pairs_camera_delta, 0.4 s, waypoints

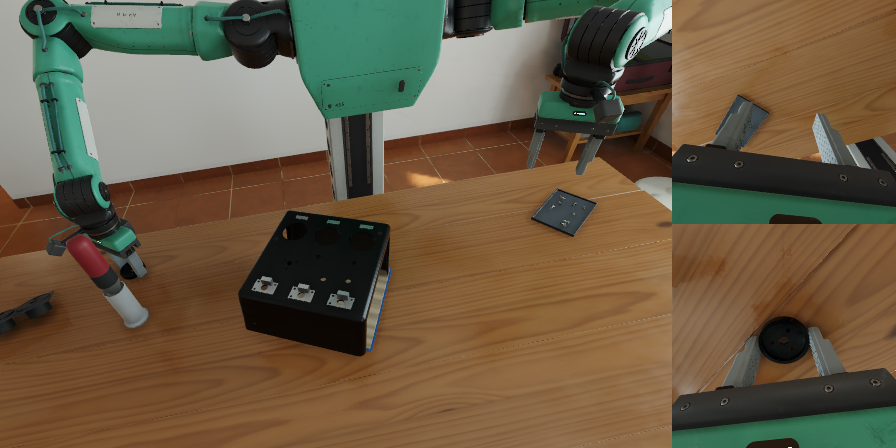R -478 101 856, 8 74 67, -89 -25 38, 54. L 392 -108 654, 7 74 67, -93 -19 31, 68. Camera 624, -8 -74 -67

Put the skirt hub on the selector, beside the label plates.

R: position x=+0 y=-11 z=-11 rotation rx=-0.1 ry=+0.2 rz=-0.2 grip=-10 | L: position x=+0 y=+0 z=+0
